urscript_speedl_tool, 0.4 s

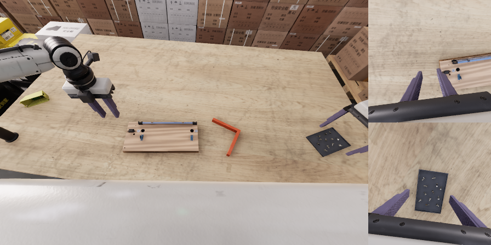R 624 537 252, 0 100 0, -32 0 95, 122. L -294 472 326, 0 100 0, 100 0 0, 44. Base. Camera 581, 0 86 52, 100 0 0

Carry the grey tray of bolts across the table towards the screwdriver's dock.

speedl(in_tool([0.002, 0.006, 0.067, 0.00, 0.00, -0.02]), a=5) # right
rq_move(13) # right
speedl(in_tool([0.000, 0.000, 0.000, 0.00, 0.00, 0.00]), a=5) # left
rq_move(168) # left
set_base([0.000, 0.000, 0.000])
